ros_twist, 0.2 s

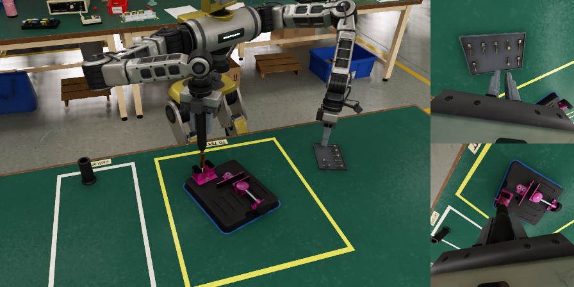R 348 -298 218, 0 0 -100, 82 58 0, 34. L 494 123 68, 12 -19 -97, 55 -81 22, 12. Base. Camera 1107 -809 841, -64 48 -60, 60 80 0

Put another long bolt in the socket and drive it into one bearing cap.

right_twist: {linear: {x: 0.000, y: 0.000, z: 0.000}, angular: {x: 0.00, y: 0.00, z: 0.00}}
right_gripper: {position: 0.024}
left_twist: {linear: {x: 0.069, y: 0.084, z: -0.011}, angular: {x: 0.43, y: 0.41, z: 0.82}}
left_gripper: {position: 0.012}
cmd_vel: {linear: {x: 0.000, y: 0.000}, angular: {z: 0.00}}
